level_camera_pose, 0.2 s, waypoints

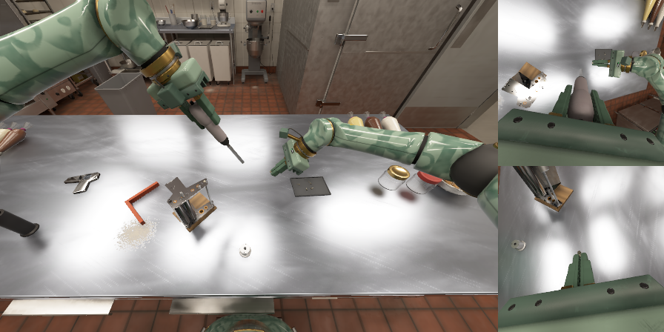R 92 440 393, -58 81 1, -3 -3 100, 2. L -98 214 355, 45 89 10, 88 -42 -22, 34. Base. Head 0 46. Camera 574, 0 72 69, 100 0 0
R523610348442581501497497600002 L475553339545589510588458478034 B500500500 E500500

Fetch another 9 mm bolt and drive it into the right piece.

R507602346430571501494492599000 L479558340550586511586454478024 E495502
